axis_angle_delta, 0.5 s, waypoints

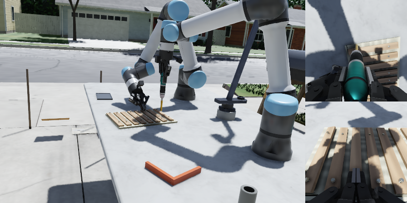R 450 -119 37, -15 84 -52, 98 18 0, 0. L 347 -110 197, 1 0 -100, 0 100 0, 30. Camera 846 1185 443, -31 -91 -26, -95 31 7

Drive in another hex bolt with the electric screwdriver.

right position: 0.0 0.0 -0.6; rotation: -0.99 0.12 0.02 0.8
left position: 0.3 0.0 -0.2; rotation: 0.38 0.79 0.49 0.8; gripper: 2.0
